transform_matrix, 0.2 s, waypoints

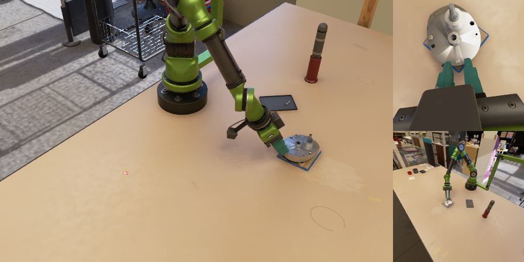R 399 -28 44, 36 42 -83, 79 -62 3, 21. Camera 749 -820 841, -48 57 -66, 77 64 0
matrix: 0.499 0.787 0.362 0.399 0.666 -0.616 0.421 -0.028 0.555 0.031 -0.832 0.044; gripper: 0.021

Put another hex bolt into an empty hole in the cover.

matrix: 0.501 0.787 0.361 0.398 0.668 -0.616 0.418 -0.029 0.551 0.032 -0.834 0.048
